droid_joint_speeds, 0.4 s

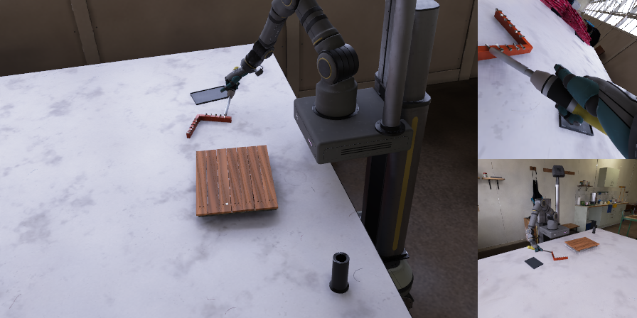R joints 68 44 2 105 81 34 -123, 345 -360 791, 11 7 -99, 97 -23 9, 0, tips 56 80 65, 17 27 68, 4 22 55. Torso joints 530. Base. Camera 575 1418 1802, -10 -80 -59, -98 18 -6

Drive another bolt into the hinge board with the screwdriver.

[0.00, 0.00, 0.00, 0.00, 0.00, 0.00, 0.00, 1.00, 0.000, 0.000, 0.000, 0.000, 0.000, 0.000, 0.000, 0.000, 0.000, 0.000, 0.000, 0.000, 0.000]
